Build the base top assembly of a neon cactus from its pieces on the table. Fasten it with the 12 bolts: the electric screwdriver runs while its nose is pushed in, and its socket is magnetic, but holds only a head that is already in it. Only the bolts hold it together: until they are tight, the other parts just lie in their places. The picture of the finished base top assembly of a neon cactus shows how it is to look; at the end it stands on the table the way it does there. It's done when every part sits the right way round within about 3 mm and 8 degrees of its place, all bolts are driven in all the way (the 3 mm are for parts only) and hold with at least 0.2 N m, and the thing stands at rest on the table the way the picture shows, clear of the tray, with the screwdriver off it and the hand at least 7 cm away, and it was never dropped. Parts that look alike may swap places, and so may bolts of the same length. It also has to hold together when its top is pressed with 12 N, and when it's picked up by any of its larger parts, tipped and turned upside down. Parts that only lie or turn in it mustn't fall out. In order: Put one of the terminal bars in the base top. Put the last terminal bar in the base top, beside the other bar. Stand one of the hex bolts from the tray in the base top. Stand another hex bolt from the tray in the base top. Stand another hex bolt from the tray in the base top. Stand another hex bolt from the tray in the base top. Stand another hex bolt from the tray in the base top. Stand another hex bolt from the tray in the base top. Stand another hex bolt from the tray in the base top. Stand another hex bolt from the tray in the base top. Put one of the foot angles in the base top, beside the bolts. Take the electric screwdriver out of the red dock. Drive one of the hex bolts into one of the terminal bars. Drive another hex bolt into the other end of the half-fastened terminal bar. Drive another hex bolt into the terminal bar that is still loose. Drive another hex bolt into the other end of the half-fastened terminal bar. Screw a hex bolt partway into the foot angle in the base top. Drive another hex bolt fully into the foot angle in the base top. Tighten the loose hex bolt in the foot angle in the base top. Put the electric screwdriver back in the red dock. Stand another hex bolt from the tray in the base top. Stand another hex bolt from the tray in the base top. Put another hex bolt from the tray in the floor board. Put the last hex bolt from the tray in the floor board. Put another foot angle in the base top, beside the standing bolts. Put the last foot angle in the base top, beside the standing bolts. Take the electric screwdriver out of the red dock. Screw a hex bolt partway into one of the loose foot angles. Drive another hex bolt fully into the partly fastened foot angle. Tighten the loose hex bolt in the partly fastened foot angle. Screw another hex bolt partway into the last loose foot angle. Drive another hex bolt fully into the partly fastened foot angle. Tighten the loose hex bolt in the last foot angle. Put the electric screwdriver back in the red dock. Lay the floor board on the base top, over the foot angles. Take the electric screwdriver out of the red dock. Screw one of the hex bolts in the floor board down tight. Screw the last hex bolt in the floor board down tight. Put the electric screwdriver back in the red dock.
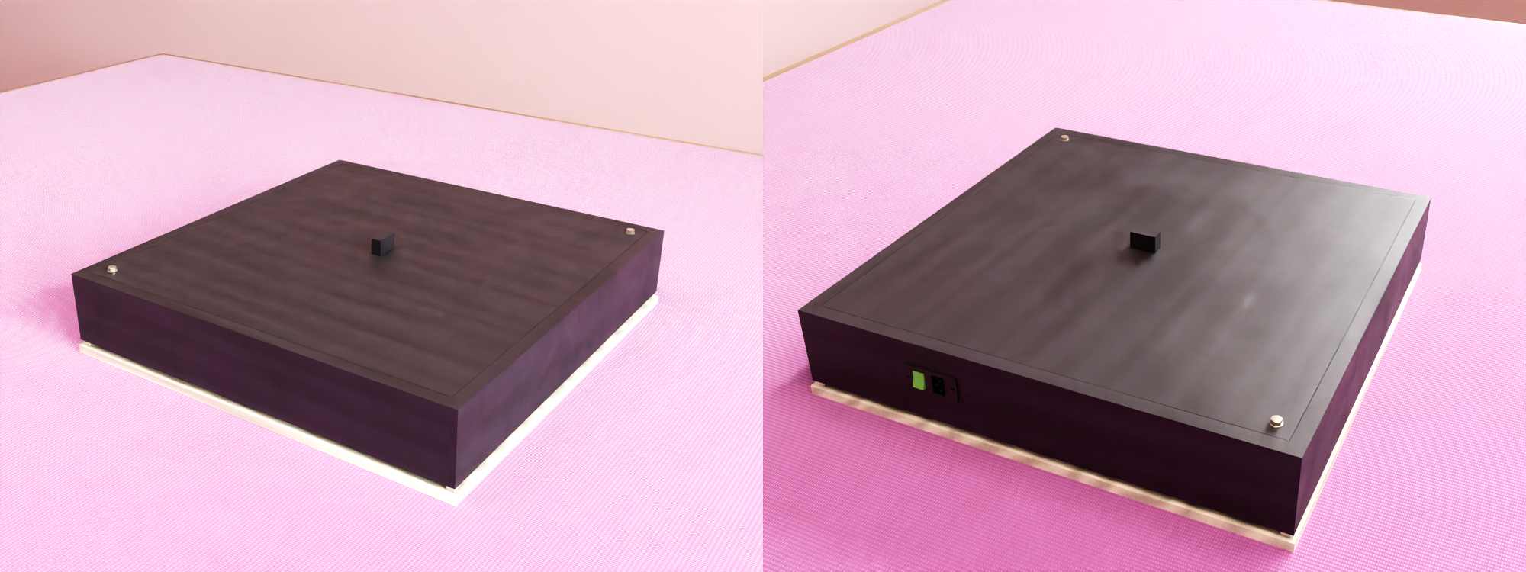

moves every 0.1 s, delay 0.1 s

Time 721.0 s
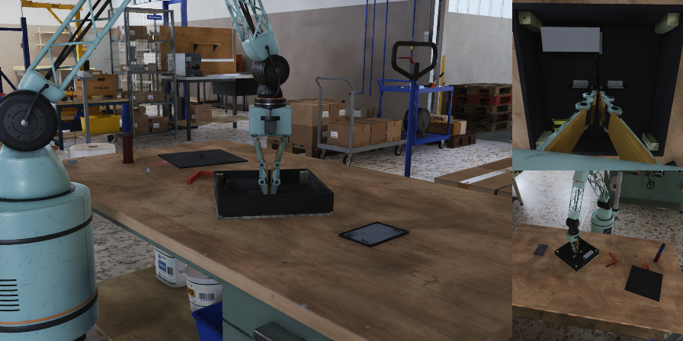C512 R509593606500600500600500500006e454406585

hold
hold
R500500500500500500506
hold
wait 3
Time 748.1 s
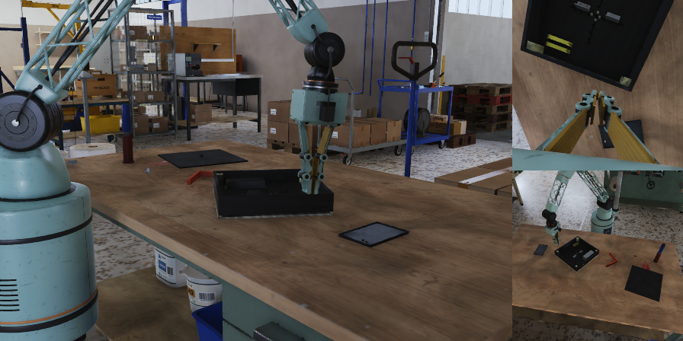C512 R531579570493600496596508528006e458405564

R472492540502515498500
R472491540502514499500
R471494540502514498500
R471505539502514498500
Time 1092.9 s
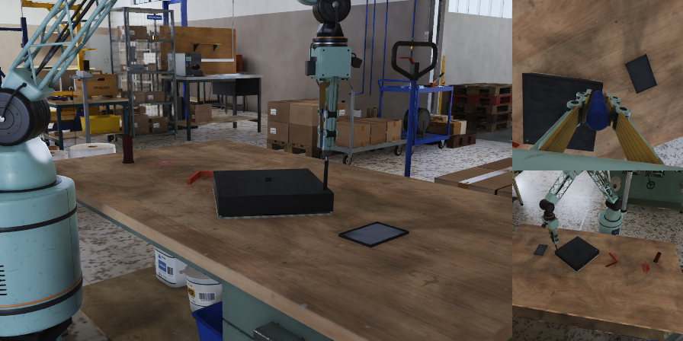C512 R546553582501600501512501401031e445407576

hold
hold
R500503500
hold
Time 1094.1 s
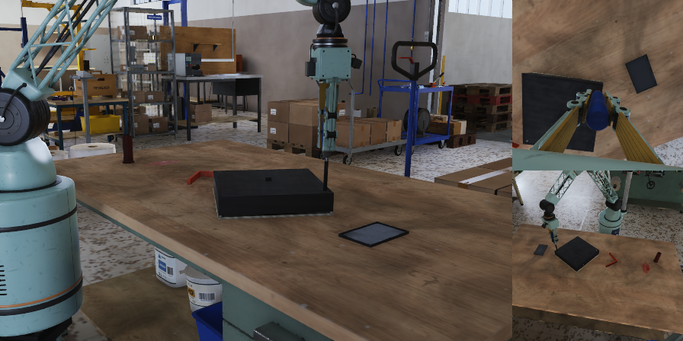C512 R546554582501600501512501401031e445408576

R500504500
hold
hold
hold
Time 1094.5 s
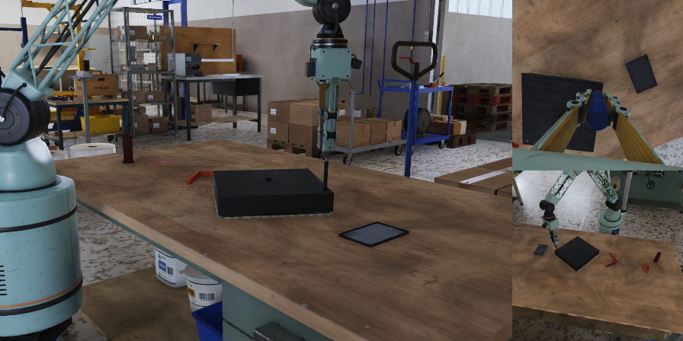C512 R546554582501600501512501401031e445408576

hold
hold
hold
hold
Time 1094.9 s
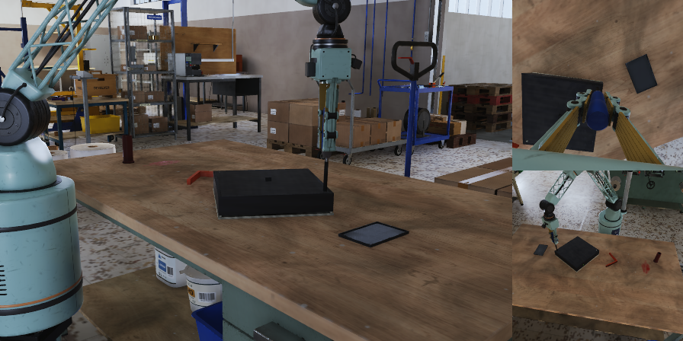C512 R546554582501600501512501401031e445408576

hold
hold
hold
hold
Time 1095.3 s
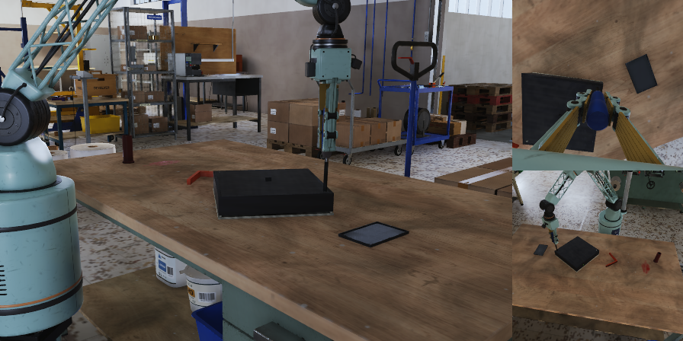C512 R546554582501600501512501401031e446408576

hold
R500504500
hold
hold
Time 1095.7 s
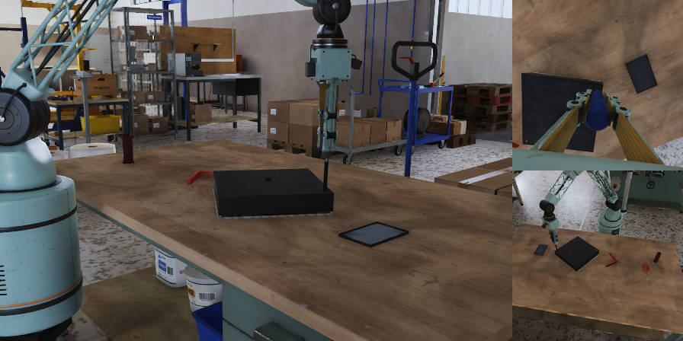C512 R546555582501600501512501401031e446408576

hold
hold
R500504500
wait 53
R500500500
R500490500
R497480503
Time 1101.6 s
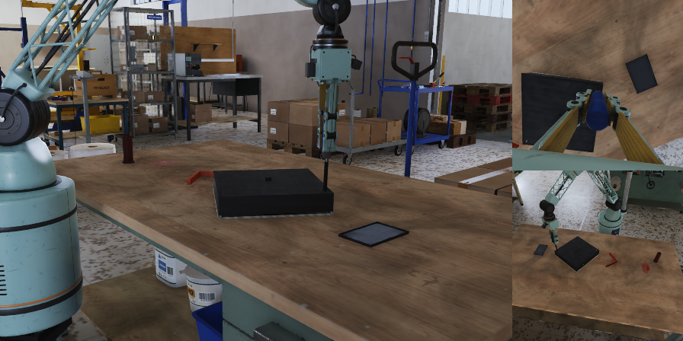C512 R546554582500600501512501401031e445407576

R486476514
R474478525
R466487533
R463493537
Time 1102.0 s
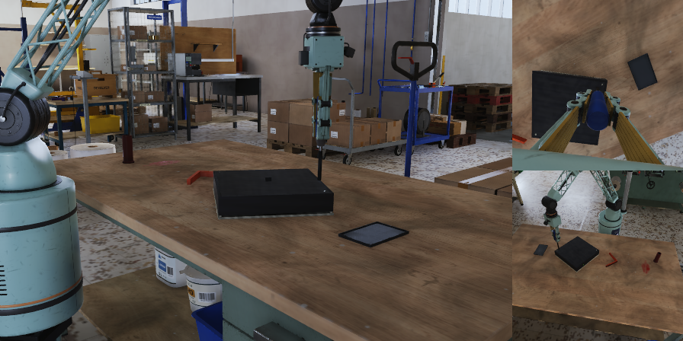C512 R539545589502600500512500401031e434400580

R461496538
R460496537
R461496536
R461497536
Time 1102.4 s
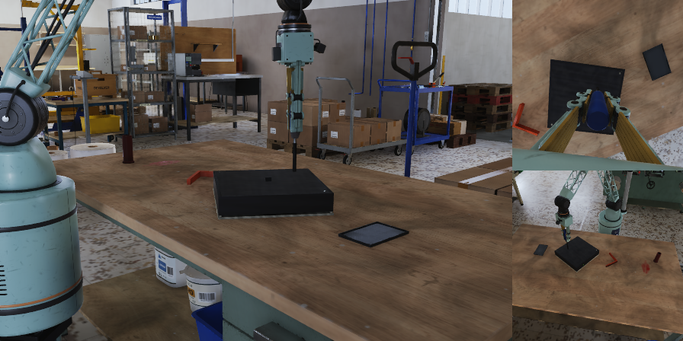C512 R522544606502600500512499401031e422393587

R462497536
R463498537
R463498537
R463499537
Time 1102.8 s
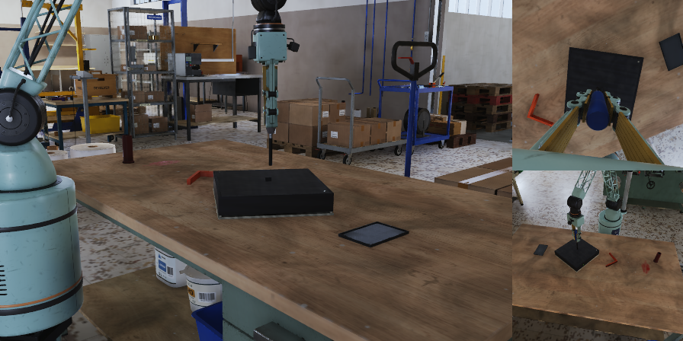C512 R505543621502600499512499401031e411389593

R461498537
R460497537
R459496537
R459497537
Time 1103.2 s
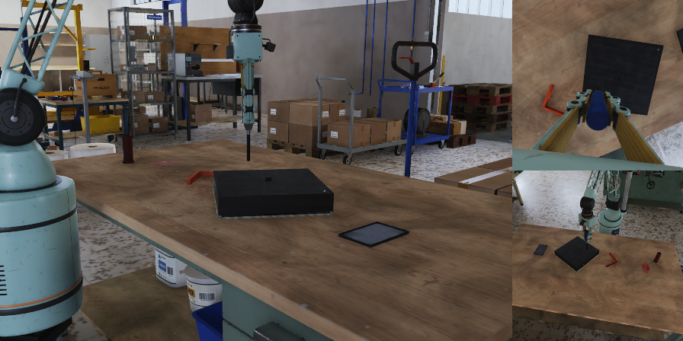C512 R489543637503600499512499401031e401386598

R461498537
R462498537
R462498538
R462498538
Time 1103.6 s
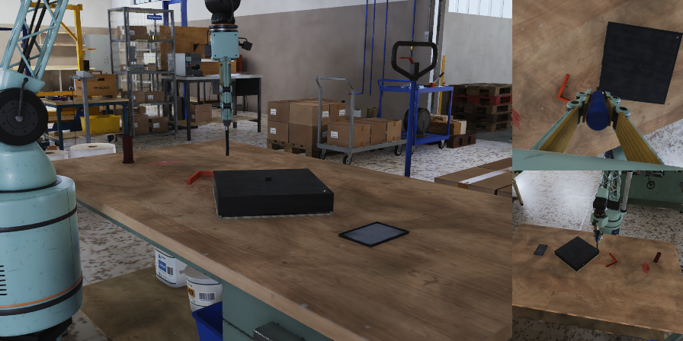C512 R472542653503600499512499401031e392384603

R462496537
R462495538
R462496538
R462497538
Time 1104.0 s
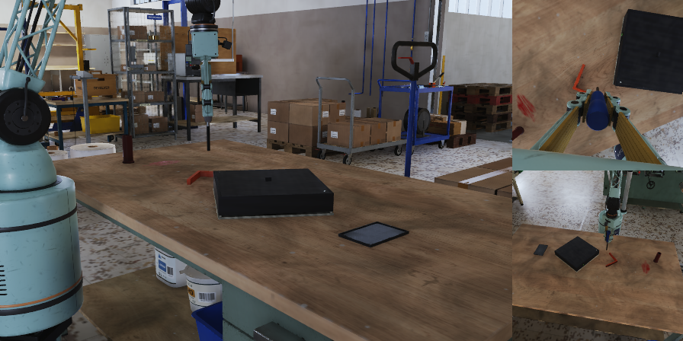C512 R455541669503600499512499401031e384383608

R462497537
R461497537
R461497537
R462497537
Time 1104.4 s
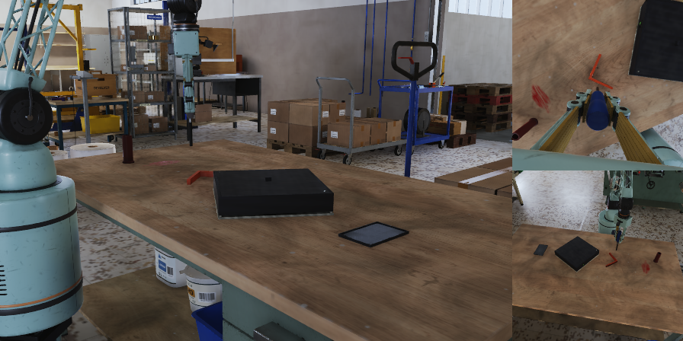C512 R438540685503600499512499401031e378383613

R462498538
R461499539
R461498540
R462497540
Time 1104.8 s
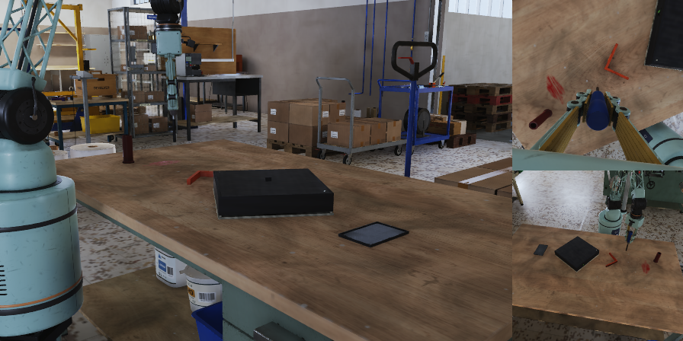C512 R422539701503600499512499401031e373384620

R463497539
R463498537
R461498536501500501500
R461498537
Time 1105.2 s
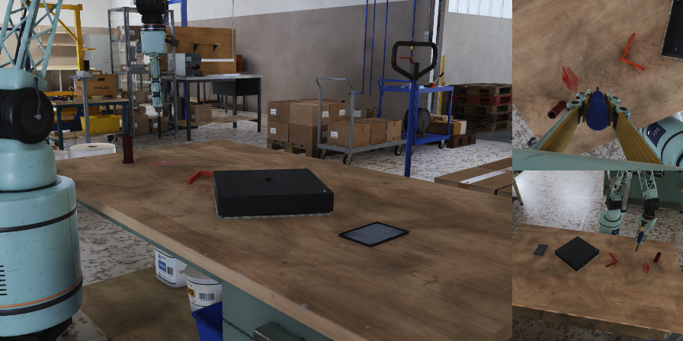C512 R406538717503600499512499401031e368386629

R461499538
R461499538
R461498538
R462498536
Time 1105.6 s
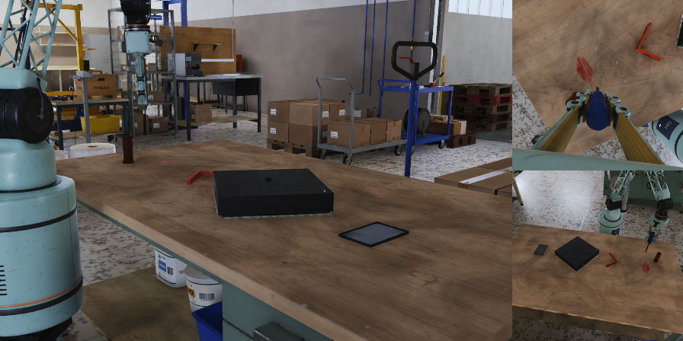C512 R389538733503600499512499401031e362390639

R466498534
R472499529
R482499520
R489499512
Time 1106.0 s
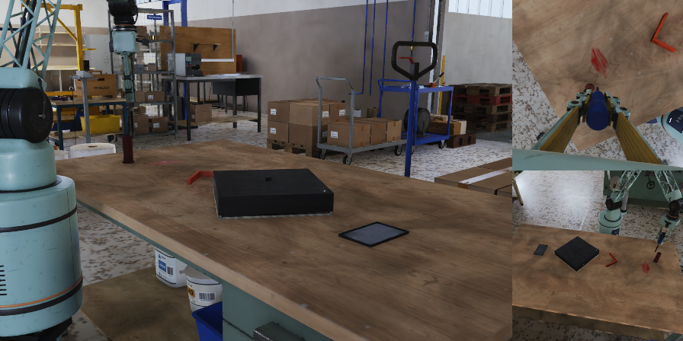C512 R375537747503600499512499401031e357393647

R494498507
R496499505
R496498504
R496499504
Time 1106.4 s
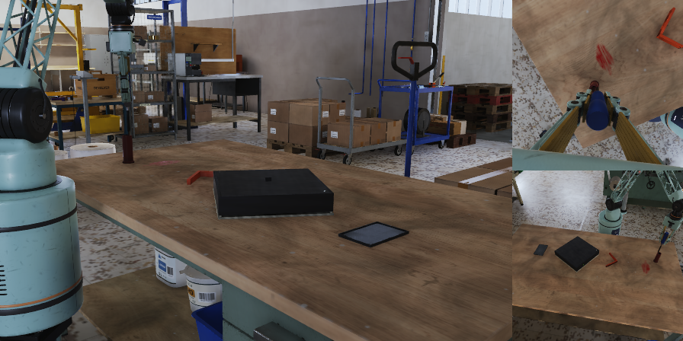C512 R372537749502600500512500401031e356394648

R496499504
R497499505
R497498504
R497498503
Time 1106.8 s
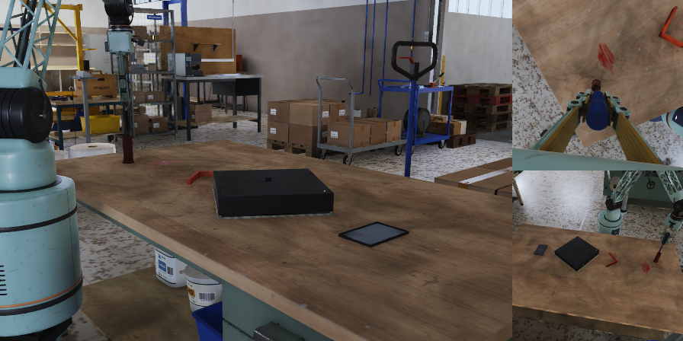C512 R371537751502600500512500401031e356394649

hold
hold
hold
hold
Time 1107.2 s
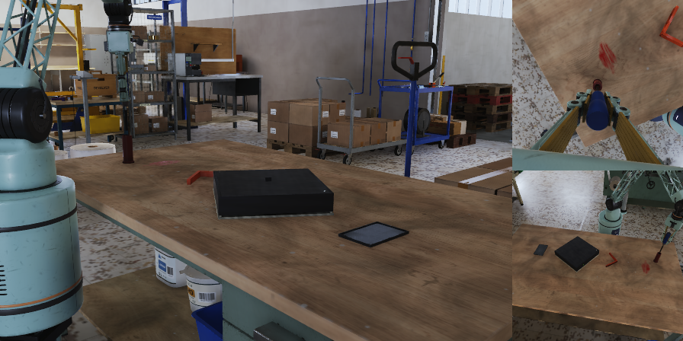C512 R370537752502600500512500401031e356395649

hold
hold
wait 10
R500505500
R499515500
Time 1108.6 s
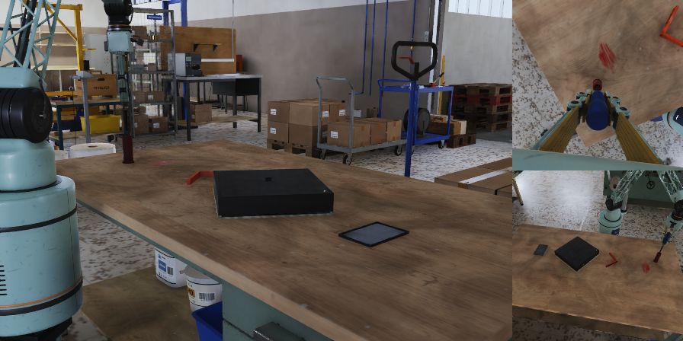C512 R370537752502600500512500401031e356395650

R499526501
R500532501
R501535500
R501534498
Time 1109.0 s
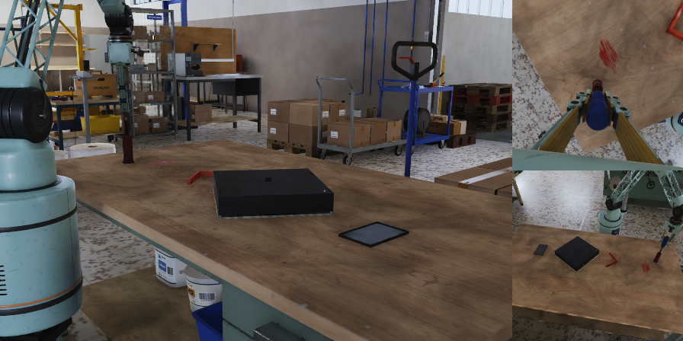C512 R370551752502600499512499401031e356399656

R501530499
R500524499501500500500
R499519500
R499514500
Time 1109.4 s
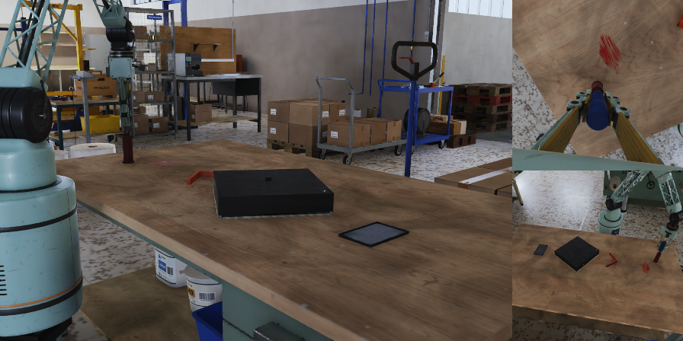C512 R370563752502600500512500401031e357402662

R500511500
R500509500
R500508500
R500505500
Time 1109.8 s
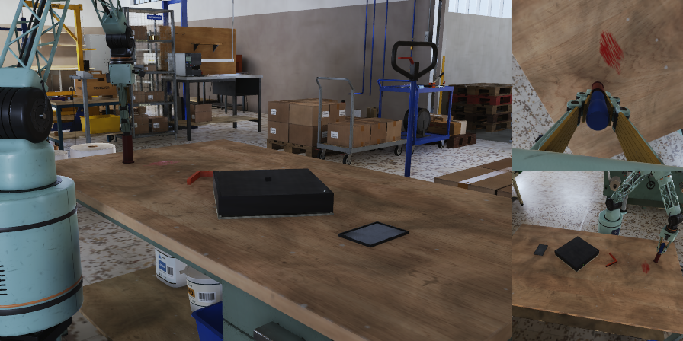C512 R370568752502600500512500401031e357404664

R500503500
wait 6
R500503500500500500521
hold
hold
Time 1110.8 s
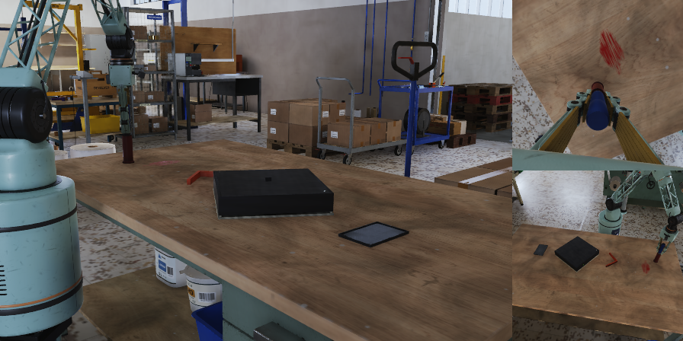C512 R370568752502600501512500401032e357404665

hold
hold
hold
hold
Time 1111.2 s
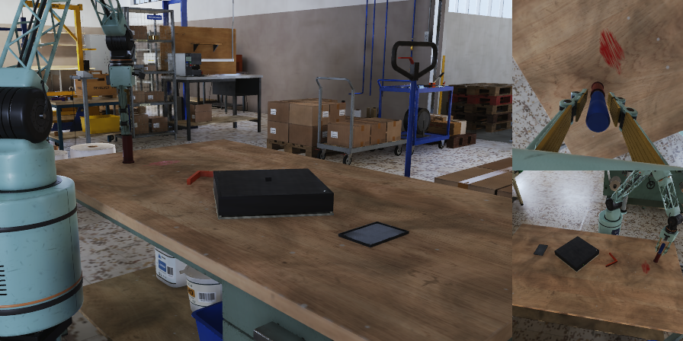C512 R370569752502600501512500401052e358405665

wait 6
R500498500
R500490501
R501479501
R501465501
R501456500
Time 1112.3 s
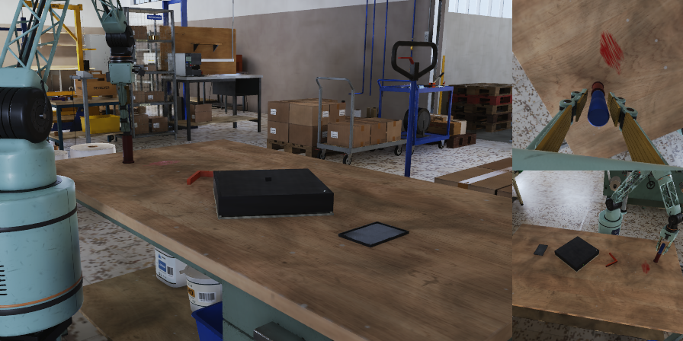C512 R370562752502600501512501401052e357401660

R500451499
R499453500
R499461500
R500470500
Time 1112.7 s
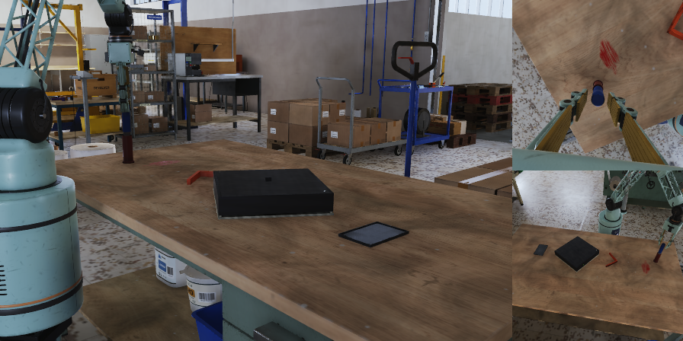C512 R370542752502600502512501401052e356395650

R501482500
R500490500
hold
R500500500
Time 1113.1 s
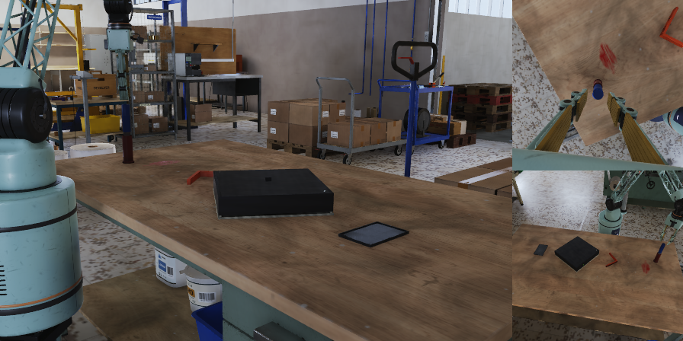C512 R370535752502600501512501401052e356394648

hold
R500500500
hold
hold
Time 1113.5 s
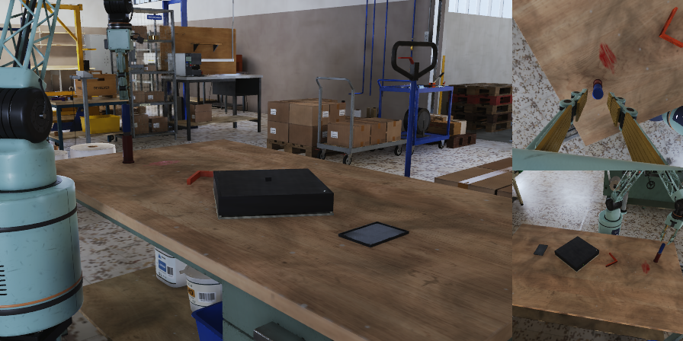C512 R370535752502600501512500401052e356394648

hold
hold
hold
hold
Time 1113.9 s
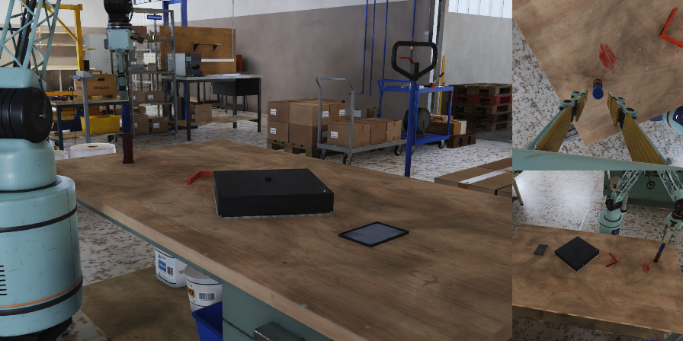C512 R370535752502600501512500401052e356394648

hold
hold
hold
hold
